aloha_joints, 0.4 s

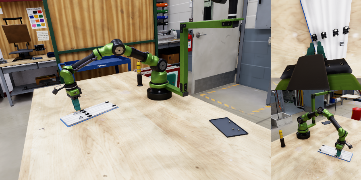R joints -9 57 -27 63 -1 82 128, 538 -52 38, -8 -1 -100, -19 98 0, 13. Camera 621 1013 473, -38 -86 -33, -90 43 -8
[-0.153, 1.000, -0.476, 1.097, -0.009, 1.428, 2.240, 0.14]

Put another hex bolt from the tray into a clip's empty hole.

[-0.155, 0.986, -0.482, 1.086, -0.024, 1.458, 2.232, 0.14]
